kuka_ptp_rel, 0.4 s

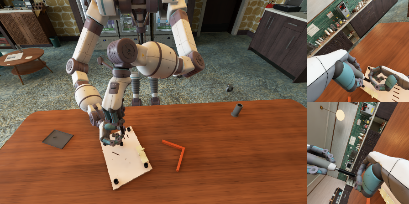R joints 33 35 -47 82 23 20 118, 740 -86 936, 25 95 20, 97 -24 -7, 0, tips 25 50 133, 27 69 136, 9 56 79. L joints 64 12 -50 93 27 -93 35, 741 -84 1063, -4 7 -100, -96 27 6, 17, tips 23 -38 153, 34 -81 154, 8 -70 152. Torso joints 555. Base. Camera 1112 38 1487, -73 3 -68, 5 100 -2

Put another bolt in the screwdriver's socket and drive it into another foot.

R: GRIP(3.2)
R: SET_thumb({thumb_x -0.1, thumb_y -8.5, thumb_z 0.3})
R: SET_index({index_x -1.1, index_y 7.9, index_z -0.8})
R: SET_middle({middle_x 0.0, middle_y 0.0, middle_z 5.9})
L: GRIP(1.8)
